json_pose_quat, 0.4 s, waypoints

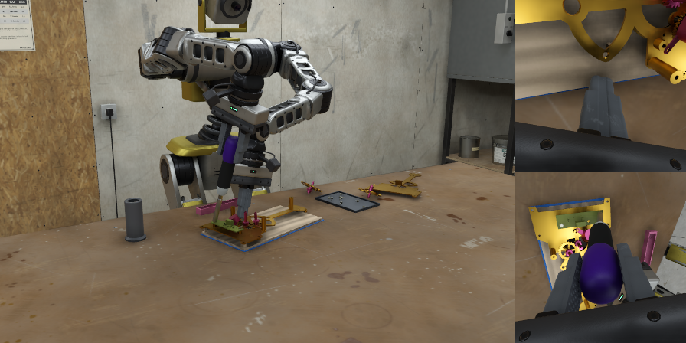R 561 -228 199, -29 -11 -95, -85 -43 31, 34. L 456 -149 19, 7 -21 -98, -1 -98 21, 0. Base. Camera 1568 -702 450, -85 46 -25, 47 88 -1
{"right": {"position": [0.561, -0.228, 0.199], "rotation": [0.124, 0.841, -0.517, -0.098], "gripper": 0.034}, "left": {"position": [0.456, -0.149, 0.019], "rotation": [0.105, 0.994, -0.002, 0.037], "gripper": 0.000}, "base": [0.000, 0.000, 0.000]}

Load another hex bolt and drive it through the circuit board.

{"right": {"position": [0.562, -0.229, 0.196], "rotation": [0.127, 0.841, -0.516, -0.100], "gripper": 0.000}, "left": {"position": [0.456, -0.145, 0.000], "rotation": [0.099, 0.995, 0.000, 0.032]}, "base": [0.000, 0.000, -0.001]}
